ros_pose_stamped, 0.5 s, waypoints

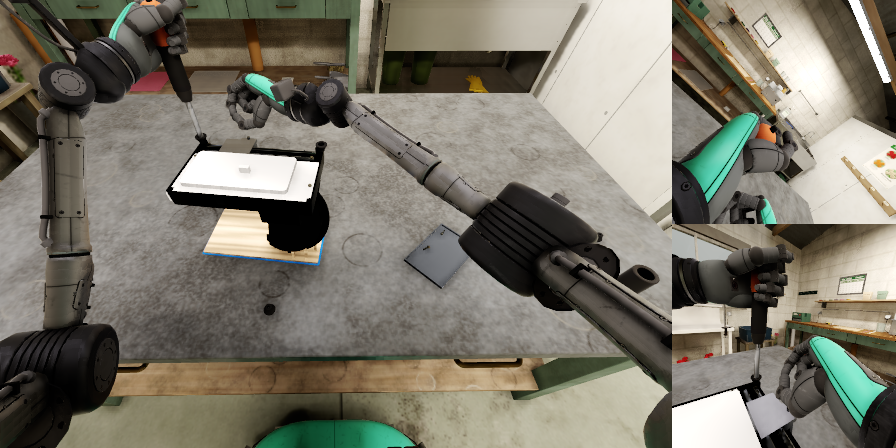R 650 192 238, 0 77 -64, 73 44 52, 0, tips 18 42 106, 19 53 107, 6 45 65, -10 43 58, -22 41 52. L 669 203 406, 46 -89 8, -88 -46 -10, 0, tips 36 -63 103, 20 -36 70, 5 -35 69, -10 -32 63, -22 -32 59. Base. Camera 137 -1 530, 64 -1 -77, -1 -100 0
right_pose: {position: {x: 0.6502, y: 0.1919, z: 0.2381}, orientation: {x: -0.361, y: -0.831, z: -0.389, w: 0.169}}
right_gripper: {position: 0.0000}
right_thumb: {thumb_x: 0.0175, thumb_y: 0.0417, thumb_z: 0.1058}
right_index: {index_x: 0.0192, index_y: 0.0526, index_z: 0.1071}
right_middle: {middle_x: 0.0063, middle_y: 0.0448, middle_z: 0.0646}
right_ring: {ring_x: -0.0103, ring_y: 0.0425, ring_z: 0.0576}
right_little: {little_x: -0.0216, little_y: 0.0411, little_z: 0.0523}
left_pose: {position: {x: 0.6691, y: 0.2027, z: 0.4059}, orientation: {x: 0.559, y: -0.383, z: 0.647, w: 0.349}}
left_gripper: {position: 0.0000}
left_thumb: {thumb_x: 0.0357, thumb_y: -0.0634, thumb_z: 0.1028}
left_index: {index_x: 0.0196, index_y: -0.0362, index_z: 0.0696}
left_middle: {middle_x: 0.0054, middle_y: -0.0348, middle_z: 0.0693}
left_ring: {ring_x: -0.0096, ring_y: -0.0319, ring_z: 0.0633}
left_little: {little_x: -0.0220, little_y: -0.0322, little_z: 0.0587}
base: {forward: 0.0000, left: 0.0000, turn_left: 0.000}

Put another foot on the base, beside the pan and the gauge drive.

right_pose: {position: {x: 0.6503, y: 0.1920, z: 0.2381}, orientation: {x: -0.361, y: -0.831, z: -0.389, w: 0.168}}
right_gripper: {position: 0.0004}
right_thumb: {thumb_x: 0.0183, thumb_y: 0.0450, thumb_z: 0.1041}
right_index: {index_x: 0.0198, index_y: 0.0496, index_z: 0.1055}
right_ring: {ring_x: -0.0106, ring_y: 0.0420, ring_z: 0.0573}
right_little: {little_x: -0.0212, little_y: 0.0411, little_z: 0.0522}
left_pose: {position: {x: 0.6681, y: 0.2032, z: 0.4400}, orientation: {x: 0.558, y: -0.384, z: 0.649, w: 0.348}}
left_thumb: {thumb_x: 0.0343, thumb_y: -0.0650, thumb_z: 0.1022}
left_index: {index_x: 0.0216, index_y: -0.0452, index_z: 0.0546}
left_middle: {middle_x: 0.0052, middle_y: -0.0438, middle_z: 0.0603}
left_ring: {ring_x: -0.0094, ring_y: -0.0441, ring_z: 0.0532}
left_little: {little_x: -0.0220, little_y: -0.0402, little_z: 0.0487}
base: {forward: 0.0001, left: 0.0001, turn_left: 0.000}
